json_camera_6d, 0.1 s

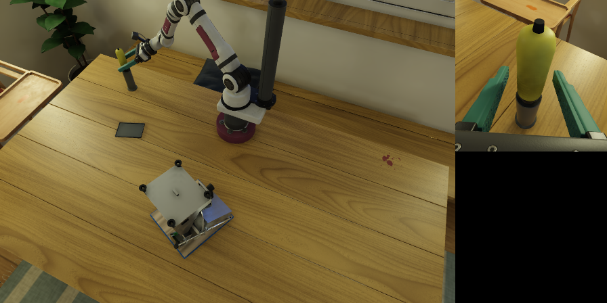R -471 -390 1356, -87 34 35, -10 -82 56, 60. Camera 1054, -1 -56 -83
{"arm": {"position": [-0.471, -0.390, 1.356], "rotation": [-0.481, -0.452, -0.751, -0.098, -0.824, 0.558], "gripper": 0.060}}

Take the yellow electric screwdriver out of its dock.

{"arm": {"position": [-0.471, -0.390, 1.356], "rotation": [-0.481, -0.451, -0.752, -0.098, -0.825, 0.557], "gripper": 0.060}}
